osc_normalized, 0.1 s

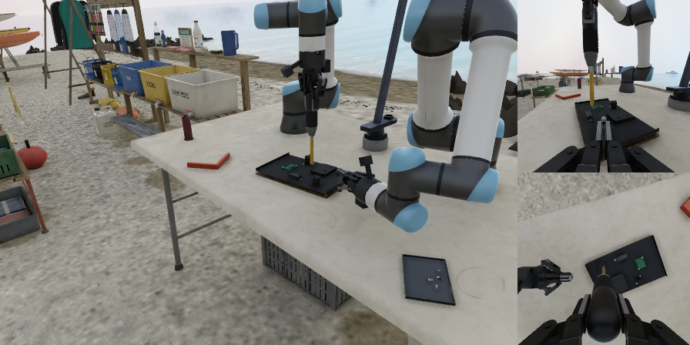R 452 86 300, 0 -1 -100, -26 -97 1, 36. L 456 222 99, -25 -97 0, -97 25 0, 3. Camera 1263 898 590, -54 -73 -41, -79 61 -6

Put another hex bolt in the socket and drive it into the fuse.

[-0.005, 0.127, 0.060, 0.000, 0.000, 0.000, 0.52, 0.000, 0.000, 0.000, 0.000, 0.000, 0.000, 0.92]
